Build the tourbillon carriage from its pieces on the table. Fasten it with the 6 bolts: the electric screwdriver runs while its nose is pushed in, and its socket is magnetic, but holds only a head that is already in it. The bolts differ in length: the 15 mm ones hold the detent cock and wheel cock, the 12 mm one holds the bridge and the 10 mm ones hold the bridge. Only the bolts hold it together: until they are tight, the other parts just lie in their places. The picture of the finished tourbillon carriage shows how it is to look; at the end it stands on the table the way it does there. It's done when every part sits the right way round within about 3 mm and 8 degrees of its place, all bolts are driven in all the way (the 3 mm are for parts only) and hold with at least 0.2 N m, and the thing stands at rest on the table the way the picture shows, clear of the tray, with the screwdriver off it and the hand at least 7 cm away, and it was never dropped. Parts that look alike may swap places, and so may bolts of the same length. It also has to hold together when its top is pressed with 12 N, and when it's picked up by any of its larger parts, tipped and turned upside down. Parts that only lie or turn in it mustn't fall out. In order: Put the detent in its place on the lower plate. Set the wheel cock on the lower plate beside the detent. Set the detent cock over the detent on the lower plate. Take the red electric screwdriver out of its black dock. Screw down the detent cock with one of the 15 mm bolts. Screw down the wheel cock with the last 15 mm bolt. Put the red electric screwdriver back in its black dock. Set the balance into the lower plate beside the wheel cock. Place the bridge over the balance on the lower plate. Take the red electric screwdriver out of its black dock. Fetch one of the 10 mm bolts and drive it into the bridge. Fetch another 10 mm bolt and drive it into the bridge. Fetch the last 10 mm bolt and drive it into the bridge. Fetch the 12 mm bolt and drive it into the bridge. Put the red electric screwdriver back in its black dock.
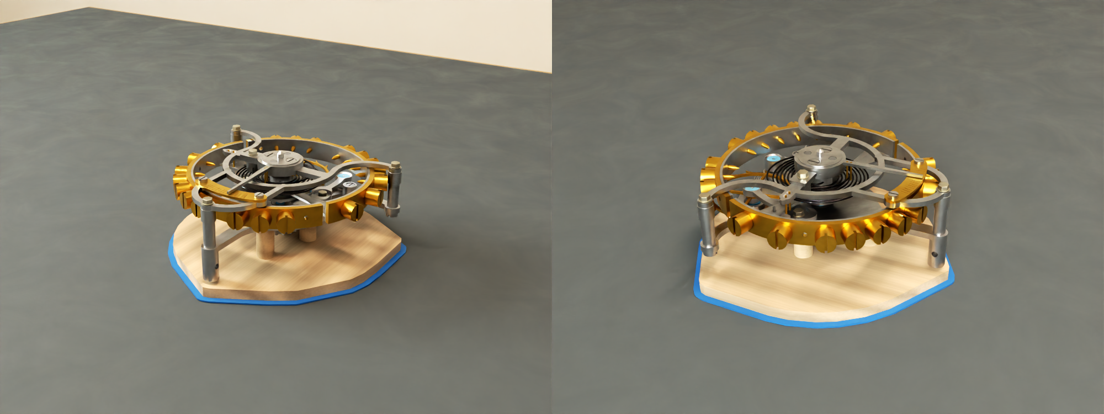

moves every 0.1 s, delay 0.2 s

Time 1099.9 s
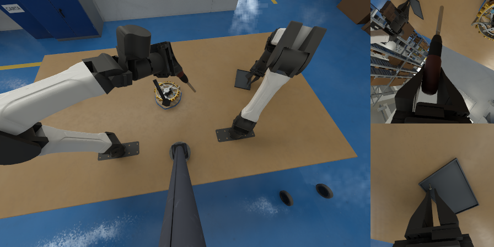C567 R595650377501600492424506565011 L493594347558544569419543540034

hold
hold
R499499499500500500500
hold
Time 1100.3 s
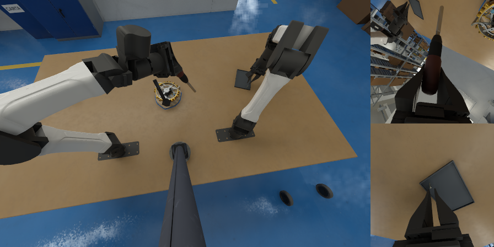C567 R595647376501600493424505565011 L493594347558544569419543540034

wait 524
R500499499500499500500
R500500499500497500500
R499501499501494500500
R500504498501491500500
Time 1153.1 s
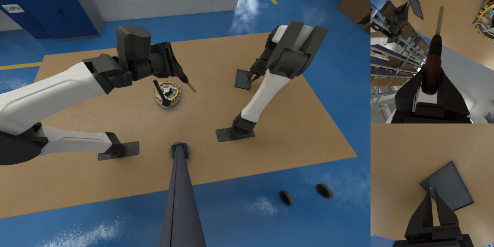C567 R594647376501600493423506564011 L493594347558544569419543540034

R501507496500489500500
R500510495499488501500
R499512495499489501500
R499514496499491501500
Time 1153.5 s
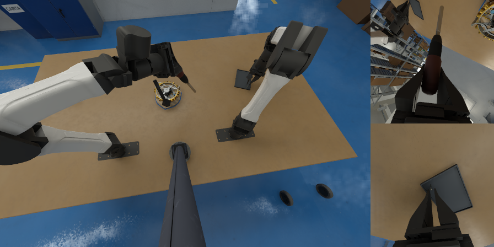C567 R595649375501600493417505555011 L493594347558544569419543540034

R499514497
R500512498
R499509499
R499506500
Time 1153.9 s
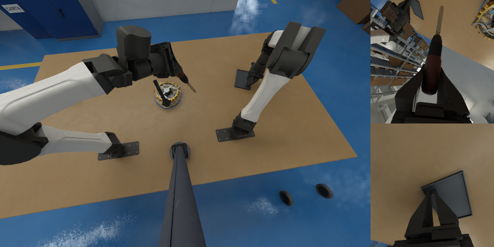C567 R595653374501600493413505549011 L493594347558544569419543540034

R499505500500499501489
hold
hold
hold
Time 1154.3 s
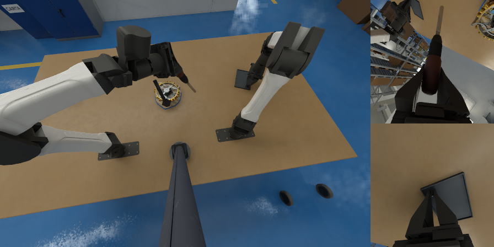C567 R594653374500600493413504549002 L493594347558544569419543540034

R500505499
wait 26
R500503499
R500499499499500500500
R499495500499503500500
R499491500499509499500
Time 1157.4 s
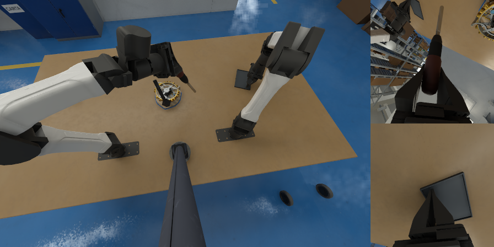C567 R594653374501600493413504548001 L493594347558544569419543540034

R497490502500517498500
R497493503501526497500
R497495504502534497500
R498497504502538497500
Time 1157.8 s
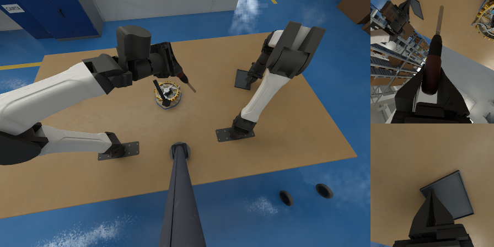C567 R593651374500600492422505563001 L493594347558544569419543540034

R499499503501540497500
R500500504501540497500
R500501505501538497500
R501502506501535497500
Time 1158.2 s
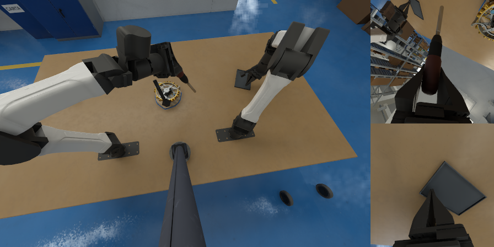C567 R593651376501600493459507591001 L493594347558544569419543540034

R502504505501529498500
R503507504501520499500
R503508502500512499500
R502508501
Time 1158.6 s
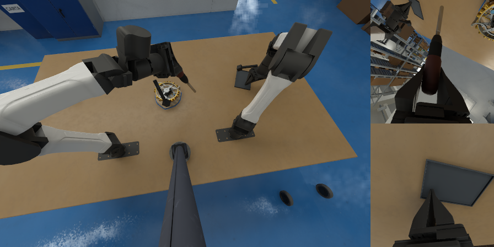C567 R593652377501600494494506600001 L493594347558544569419543540034

R501507500
hold
R500504499499501500515
R500503499499501500509
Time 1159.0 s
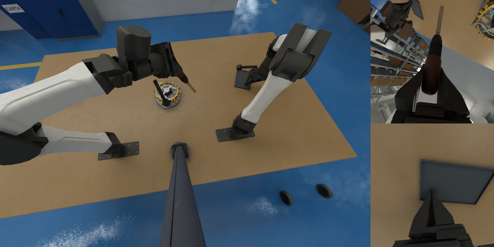C567 R593654378501600494498506600001 L493594347558544569419543540034

hold
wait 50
R500499498
R500495498500499500500
R499491497499495500500
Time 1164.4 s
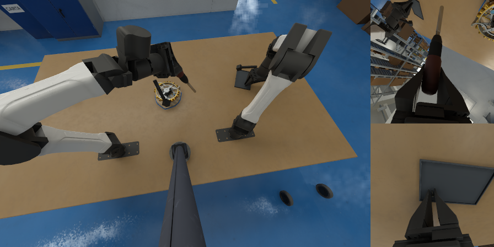C567 R593654378501600494498506600010 L493594347558544569419543540034

R498487496500490500500
R498486495500482501500
R497487492501473501500
R496489490501466501500
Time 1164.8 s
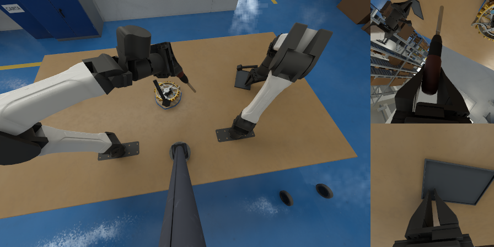C567 R592651376500600493488507599010 L493594347558544569419543540034

R496492489501463502500
R497495489500461502500
R499496488499461502500
R500496488499460502500
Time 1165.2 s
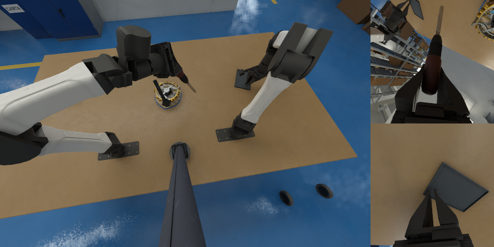C567 R591649373501600494448506585010 L493594347558544569419543540034

R501497489499461502500
R502497490500460502500
R503497491499460503500
R504497493499460502500
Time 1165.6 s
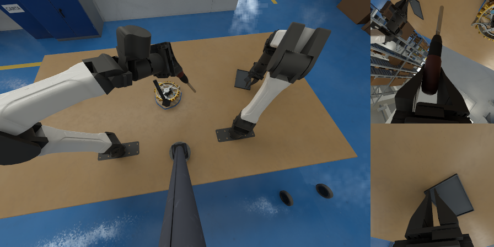C567 R592648369501600494415504552010 L493594347558544569419543540034

R505497495500460502500
R505497497500460502500
R505498499499461502500
R505498501499461502500
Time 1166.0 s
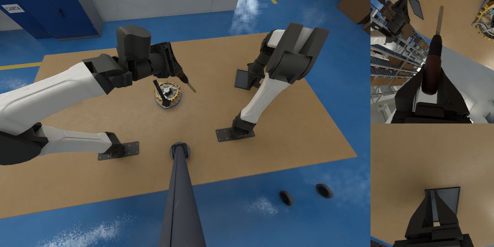C567 R593647367502600494400502507010 L493594347558544569419543540034

R505498502500460503500
R505498504500460503500
R504498505499460502500
R502498507499461502500
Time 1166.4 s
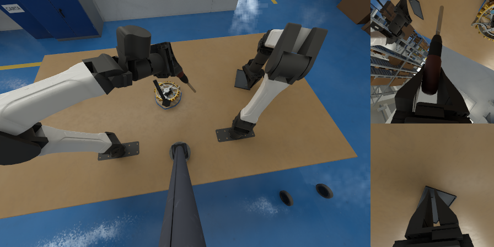C567 R595647368501600494408499460010 L493594347558544569419543540034

R501498508499461502500
R500498509499460502500
R499499509499460503500
R498499510499460503500
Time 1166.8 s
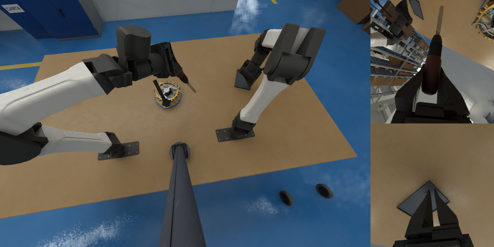C567 R596646371502600493437496423010 L493594347558544569419543540034

R497499510499461502500
R496499510499465502500
R495500508499469502500
R496501506500476501500
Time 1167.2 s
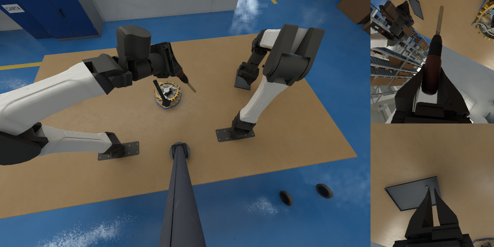C567 R595646375502600493478494403010 L493594347558544569419543540034

R496502504500484501500
hold
hold
hold
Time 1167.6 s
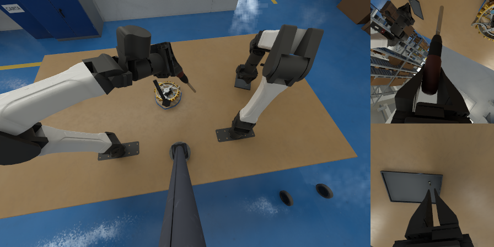C567 R594647377502600493500493400010 L493594347558544569419543540034

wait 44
R500503501500498500500
R500507501
R500511502
R501516502
R500517502499498500500
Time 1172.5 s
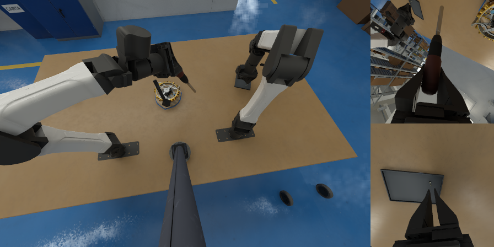C567 R594648377502600493501493400010 L493594347558544569419543540034

R500516501
R501513500
R500510500
R500507500
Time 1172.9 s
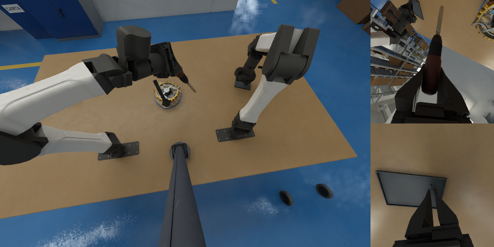C567 R594653377502600493503493400010 L493594347558544569419543540034

R500505500500500500490
hold
hold
R500505499
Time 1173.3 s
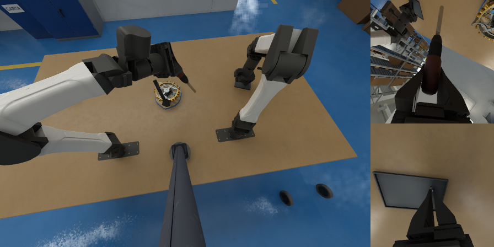C567 R594654378502600494502494400001 L493594347558544569419543540034

hold
hold
hold
hold
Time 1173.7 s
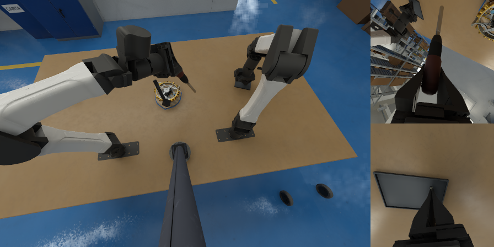C567 R595654378502600494502494400001 L493594347558544569419543540034

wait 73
R500503499
R500499498
R499493498499500501500
R498485497499502501500
R494479496499507502500
R489478494500514503500
R481482489499522505500
R472489483497529507500
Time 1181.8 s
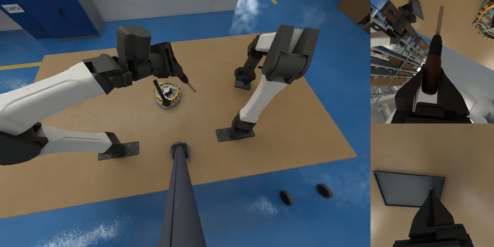C567 R593650376500600492498492400001 L493594347558544569419543540034

R465493480495535508500
R461494479494537508500
R459494479493538507500
R458493479491538507500
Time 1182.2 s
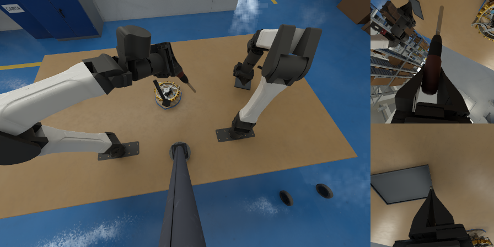C567 R584646370489599489465486408001 L493594347558544569419543540034

R458494478488538507500
R458495478486538507500
R458495478485537506500
R457494479484537506500
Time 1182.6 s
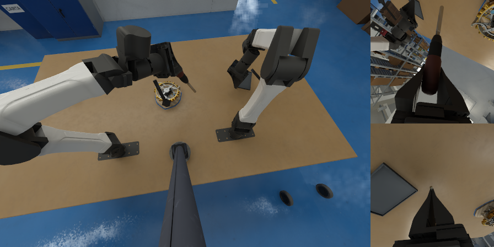C567 R569645364475596486430472435001 L493594347558544569419543540034

R458493480482536505500
R459492480480535504500
R460491482480534504500
R460489484479534503500
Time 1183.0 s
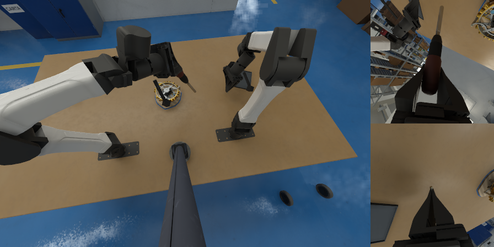C567 R555643357462591482412458477001 L493594347558544569419543540034

R461488486477534503500
R463489489476533502500
R465490491475531502500
R466492493474530501500
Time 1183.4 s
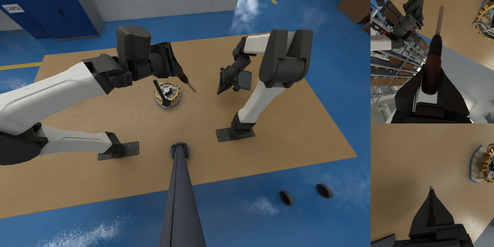C567 R542639351450583477414455525001 L493594347558544569419543540034

R468493494473529500500
R469495495472529500500
R471496496471528499500
R473498497470527499500
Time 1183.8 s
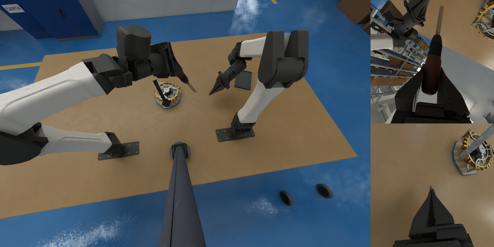C567 R530637349440575472431469566001 L493594347558544569419543540034

R475498498470525498500
R477497498471523498500
R480495499475519498500
R484494499481514499500
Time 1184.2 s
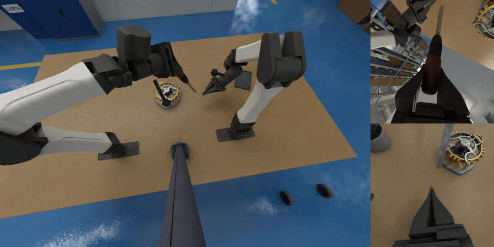C567 R521636348432566468456498590001 L493594347558544569419543540034

R488494500488508499500
R492494499494504500500
hold
hold
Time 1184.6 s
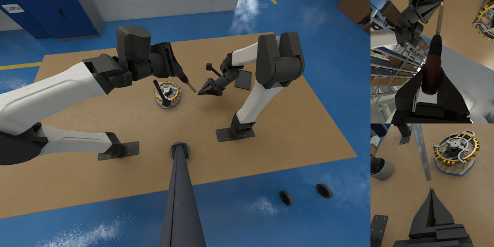C567 R516634348428560465471519594001 L493594347558544569419543540034

R499498500
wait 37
R498497500
R498496500
R497495500
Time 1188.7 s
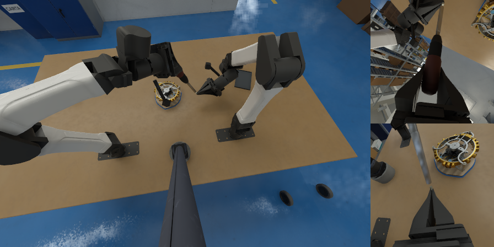C567 R515633348427559465471519594001 L493594347558544569419543540034

R497494500
R497493500
R497493500
R498493500
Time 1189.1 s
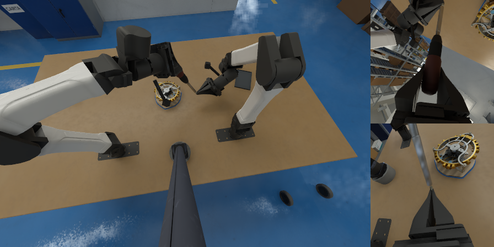C567 R515632348427559465471520594001 L493594347558544569419543540034

R498494500
R498495500
R498496500
R498495500 L506473505507499491500
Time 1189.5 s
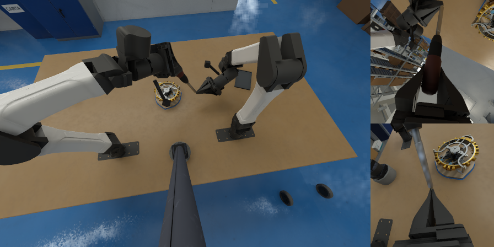C567 R514631347427559465471520594001 L493594347558544569419543540034

R498493501500501503500 L506476504506500492500
R497492501 L506478504
hold
hold
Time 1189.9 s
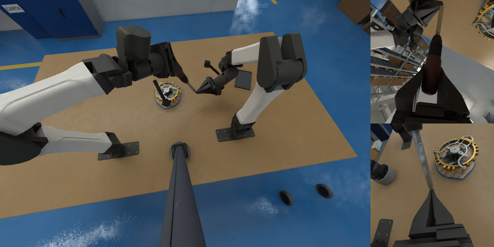C567 R514631347427559465471519594001 L493594347558544569419543541034

L507479505505500493500
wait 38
L507479504
R496489501499501505500 L507485502503501494500
R495485501499502507500 L507492500501502496500
R492480502498503510500 L509498497499503497500
R490473502498503513500 L508507494497503499500
R486462504497505518500 L507522488492505502500
R484453505496506522500 L505535482488506506500
R489466504497505516500 L505519489493504502500
R496484503499503507500 L506496499500502497500
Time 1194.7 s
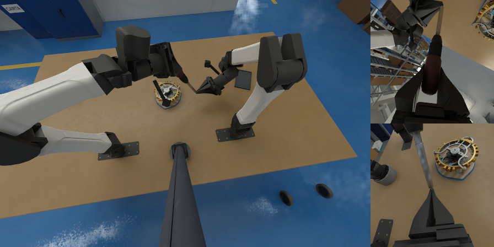C567 R514629347426558465471520594001 L493594347558544568419543541034

R498493502500501503500 L506486503503501494500
R502501501502500499500 L506478505506500493500
R502503501502499498500 L507477505
L506477506506500493500
